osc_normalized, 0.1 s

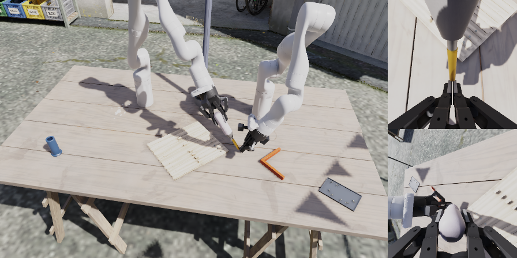R 398 123 227, 34 49 -80, 4 -86 -51, 35. L 399 244 68, 0 -45 -89, -100 0 0, 2. Camera 1323 159 1017, -72 -12 -68, -16 99 0

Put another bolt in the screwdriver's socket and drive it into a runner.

[0.003, 0.002, 0.001, -0.006, -0.001, 0.008, 0.41, 0.000, 0.000, 0.000, 0.000, 0.000, 0.000, 1.00]
